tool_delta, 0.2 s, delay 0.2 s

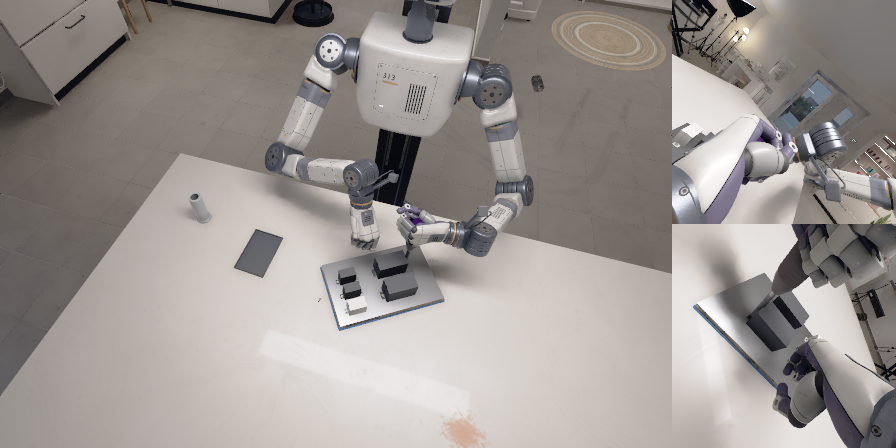R 92 938 583, -21 97 11, 39 19 -90, 4, tips 18 33 107, 18 61 108, 6 43 74, -10 40 66, -21 39 60. L 176 789 585, -69 1 73, 72 13 68, 0, tips 36 -66 101, 20 -37 69, 6 -35 70, -9 -30 67, -21 -28 66. Base. Camera 1784, 2 83 56, 100 -2 0

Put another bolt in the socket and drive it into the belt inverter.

R500500500500500500499t500501500i500499500m500500500r500500501l501500499 L501498499500499500500t498497499i502493487m499492487r499487483l499487481 B500500500
